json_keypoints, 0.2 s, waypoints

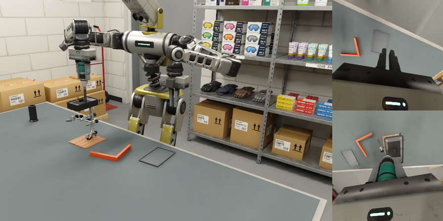R 518 -51 322, 1 0 -100, 0 -100 0, 34. L 400 330 232, 0 1 -100, 0 100 1, 10. Base. Camera 1419 835 595, -83 -44 -33, -47 88 2
{"right": {"points": [516.7, -50.7, 442.0, 517.8, -23.6, 322.0, 517.9, -77.6, 321.9]}, "left": {"points": [399.8, 329.3, 352.4, 399.6, 344.7, 232.5, 399.6, 315.1, 232.3]}, "base": [0.0, 0.0, 0.000]}

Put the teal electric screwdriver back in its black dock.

{"right": {"points": [516.2, -49.7, 448.0, 517.7, -40.1, 328.0, 517.8, -60.1, 328.1]}, "left": {"points": [399.2, 329.2, 352.6, 399.1, 344.7, 232.7, 399.0, 314.9, 232.5]}}
